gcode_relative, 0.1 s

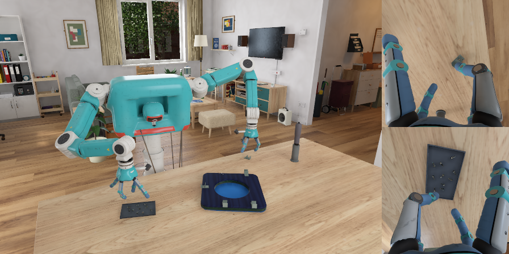R 463 -181 99, 0 0 -100, 71 -70 0, 37, tips 0 -25 123, 96 0 109, 0 26 123, -94 0 111. L 190 546 87, 0 0 -100, -85 -53 0, 52, tips 0 33 123, 96 0 109, 0 -33 123, -94 0 110. Base. Camera 1446 -211 703, -91 28 -32, 30 95 -2

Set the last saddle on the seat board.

T1 G91 G1 X0.0 Y0.0 Z0.0 A0.0 B0.0 C0.0 S37.5
T2 G91 G1 X-14.5 Y2.7 Z-5.4 A0.0 B-0.1 C1.0 S52.0
